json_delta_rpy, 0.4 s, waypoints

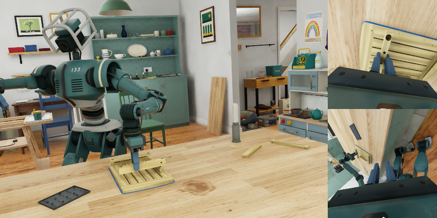R 375 -173 293, 1 64 -76, -28 -73 -62, 18. L 427 532 65, -1 0 -100, -74 -68 0, 12. Base. Camera 1344 1057 447, -91 -39 -16, -38 92 -8

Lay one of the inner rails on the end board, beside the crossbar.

{"right": {"position": {"x": 0.0, "y": 0.0, "z": -0.2}}, "left": {"position": {"x": 1.2, "y": 1.4, "z": -1.5}, "rotation": {"roll": 0.0, "pitch": 0.0, "yaw": 0.4}, "grip": 0.00}, "base": {"forward": -0.1, "left": 0.2, "turn_left": 0.0}}
